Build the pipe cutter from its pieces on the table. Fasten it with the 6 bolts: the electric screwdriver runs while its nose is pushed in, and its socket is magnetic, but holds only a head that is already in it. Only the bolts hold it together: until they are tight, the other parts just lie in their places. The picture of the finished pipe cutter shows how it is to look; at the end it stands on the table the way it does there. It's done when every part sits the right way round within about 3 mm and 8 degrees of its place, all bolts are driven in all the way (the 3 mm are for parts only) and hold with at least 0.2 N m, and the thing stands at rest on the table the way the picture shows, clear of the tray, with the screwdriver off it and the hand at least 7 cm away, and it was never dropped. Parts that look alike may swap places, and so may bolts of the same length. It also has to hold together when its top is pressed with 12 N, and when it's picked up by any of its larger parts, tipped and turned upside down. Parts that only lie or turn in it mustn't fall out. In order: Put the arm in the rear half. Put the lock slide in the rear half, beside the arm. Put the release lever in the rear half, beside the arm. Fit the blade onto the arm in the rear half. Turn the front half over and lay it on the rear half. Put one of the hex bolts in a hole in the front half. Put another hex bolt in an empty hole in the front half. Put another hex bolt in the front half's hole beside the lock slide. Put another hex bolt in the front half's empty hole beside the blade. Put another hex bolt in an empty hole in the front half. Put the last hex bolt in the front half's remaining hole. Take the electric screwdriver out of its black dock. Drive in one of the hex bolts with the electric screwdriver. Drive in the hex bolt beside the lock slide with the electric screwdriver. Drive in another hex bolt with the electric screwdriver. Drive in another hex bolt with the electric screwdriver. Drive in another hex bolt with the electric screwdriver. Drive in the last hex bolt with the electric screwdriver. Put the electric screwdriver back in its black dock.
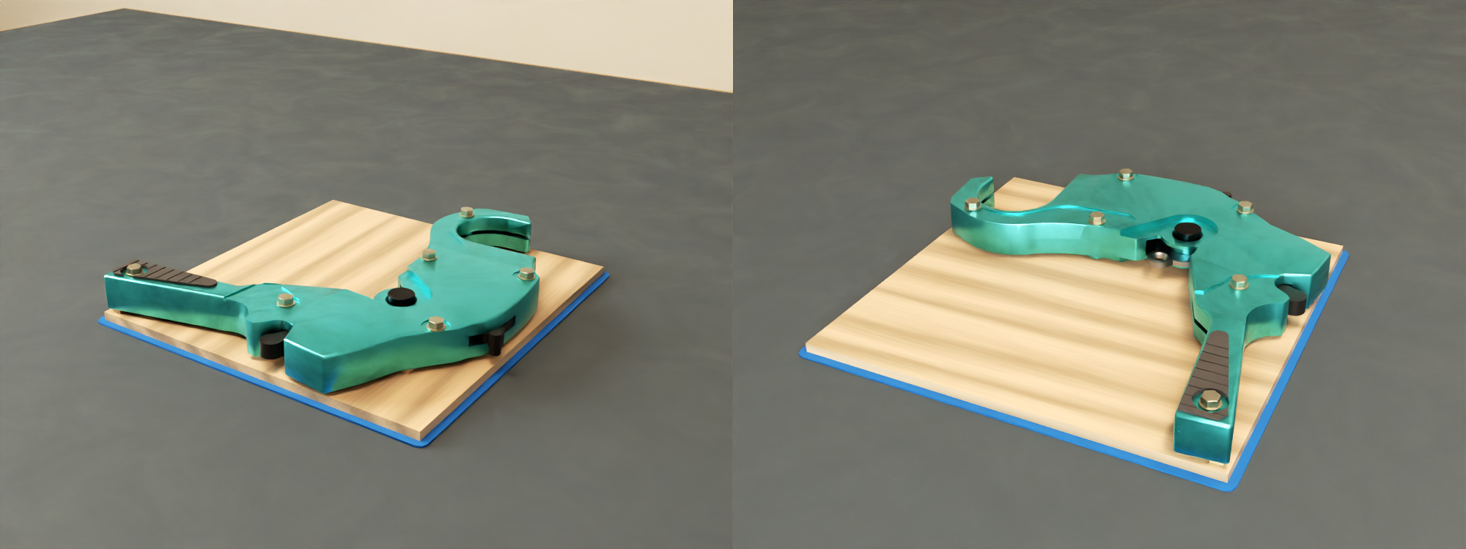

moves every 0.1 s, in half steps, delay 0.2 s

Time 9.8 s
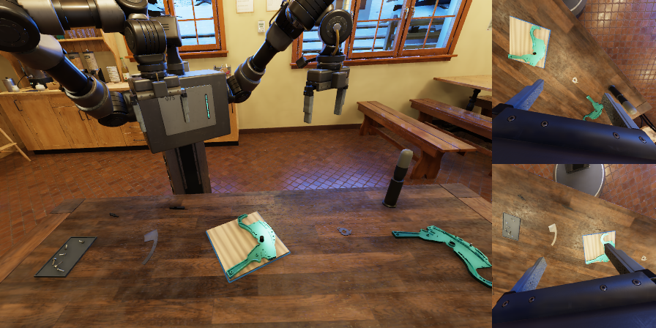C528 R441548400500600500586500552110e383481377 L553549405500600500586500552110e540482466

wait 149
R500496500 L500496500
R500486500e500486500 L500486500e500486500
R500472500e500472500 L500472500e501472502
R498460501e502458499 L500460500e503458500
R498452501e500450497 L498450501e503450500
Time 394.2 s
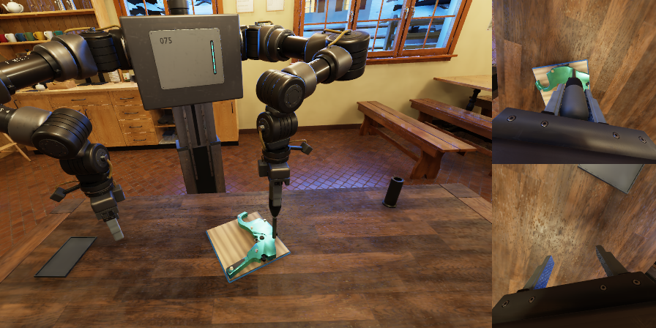C528 R404608362500600500443500582080e350515354 L516596373500600500508500400036e563509406

hold
hold
hold
hold
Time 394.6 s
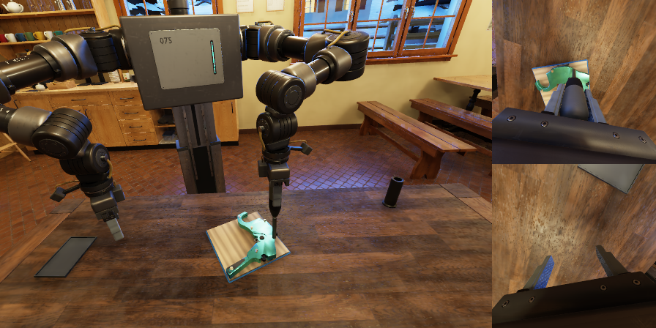C528 R404608362500600500443500582080e350515354 L516596373500600500508500400036e563509406

L501510502
hold
hold
hold
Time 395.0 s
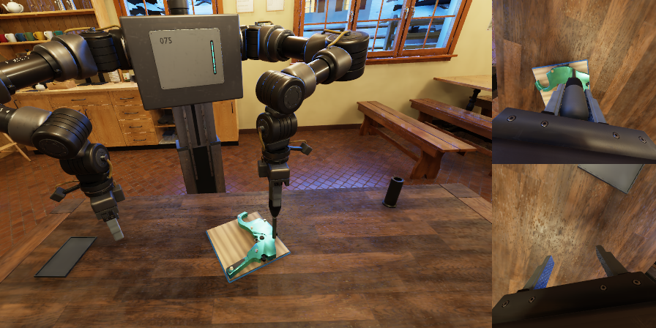C528 R404608362500600500443500582080e350515354 L516596373500600500508500400036e563509406

hold
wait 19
L502506499
L502498499e502492499
L500490500e500478497
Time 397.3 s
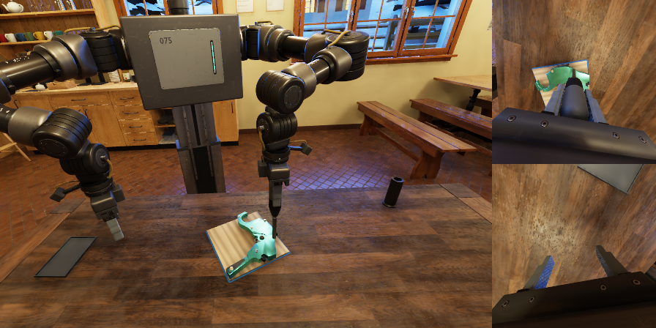C528 R404608362500600500443500582080e350515354 L516596373500600500508500400036e563509406

L500480500499500498500e499464496
Re502492499 L493470495e488450491
L476464483e465442479
Re500494500 L454470468499500498500e441446467
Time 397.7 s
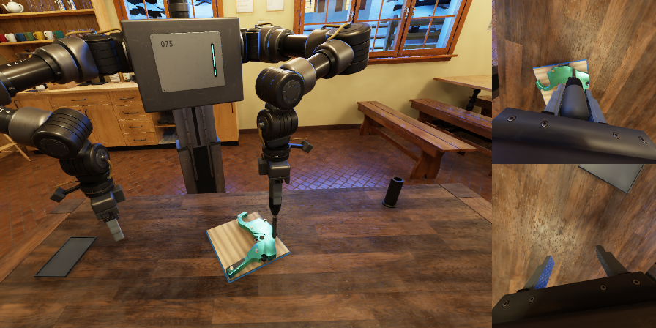C528 R405608362499600500443500582080e350515354 L516593373500600500508500400036e562503405

L437490456
L432498449
L444496455e435494472
L463498473e451488483
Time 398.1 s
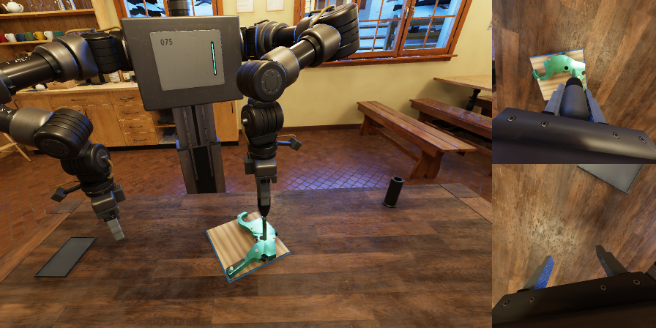C528 R404608362500600500443500582080e350515354 L504589364501600500508500400036e548497397

L484496490
hold
hold
hold
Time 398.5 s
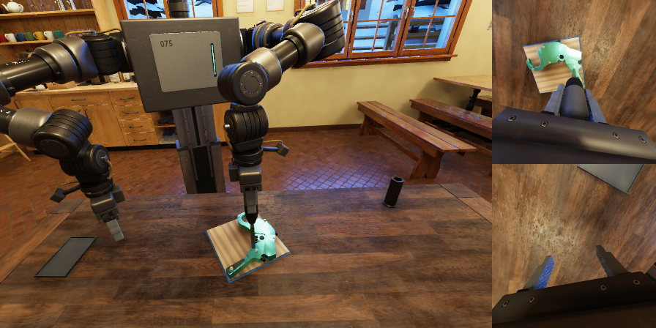C528 R405608362500600500443500582080e350515354 L499589360501600499508499400036e542495395

hold
hold
hold
hold
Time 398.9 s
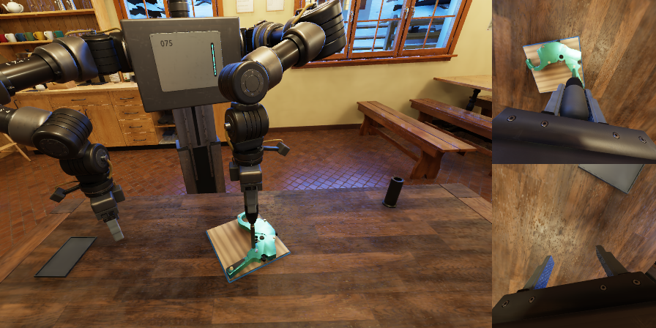C528 R405608362500600500443500582080e350515354 L499589360501600500508499400036e542495395

hold
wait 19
L507502502
L515506503
L514508504
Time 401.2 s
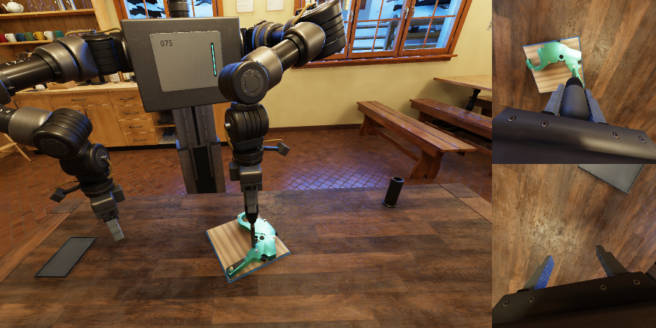C528 R405608362500600500443500582080e350515354 L499589360501600499508499400036e542495395

L507508502
L500508500
L498508501
L498510501
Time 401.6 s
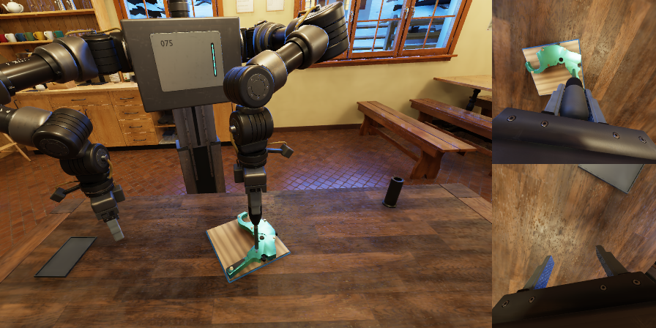C528 R405608362500600500443500582080e350515354 L502592360501600500508499400036e544497395

L500510500
L501510502
L501510502
hold
